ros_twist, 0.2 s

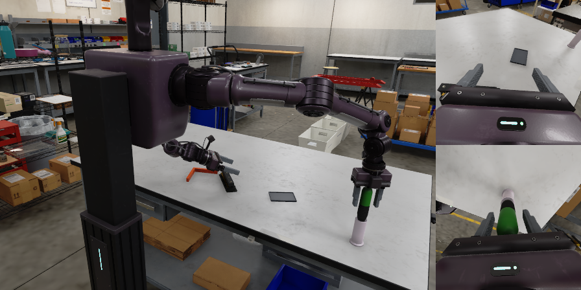R 414 -661 167, 0 0 -100, 50 -86 0, 60. L 460 -114 139, 64 -66 -38, -72 -69 0, 105. Base. Camera -655 -744 719, 79 50 -35, 54 -84 2

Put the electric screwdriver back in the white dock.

right_twist: {linear: {x: 0.000, y: 0.000, z: 0.000}, angular: {x: 0.00, y: 0.00, z: 0.00}}
right_gripper: {position: 0.060}
left_twist: {linear: {x: 0.000, y: 0.000, z: 0.000}, angular: {x: 0.00, y: 0.00, z: 0.00}}
left_gripper: {position: 0.105}
cmd_vel: {linear: {x: 0.000, y: 0.000}, angular: {z: 0.00}}
